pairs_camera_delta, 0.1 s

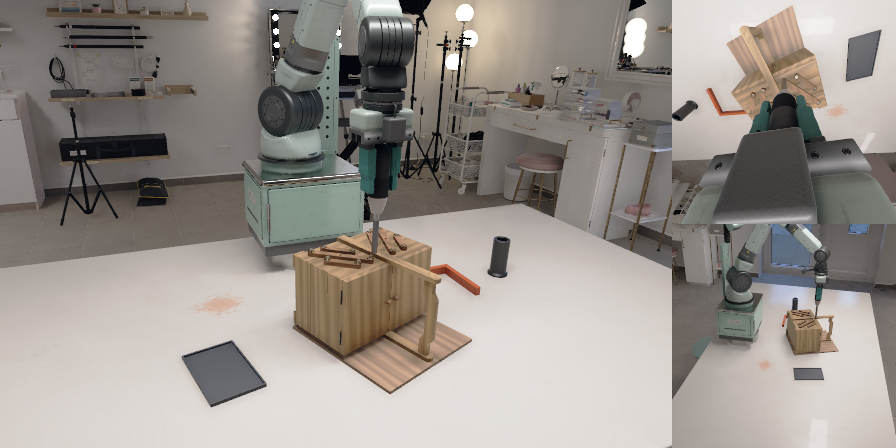R 72 -68 849, -2 94 35, -87 16 -46, 35. Camera 549, 2 -94 -35

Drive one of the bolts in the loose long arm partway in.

position x=-3 y=+0 z=+6 rotation rx=+0.0 ry=+0.0 rz=-0.1 grip=-35
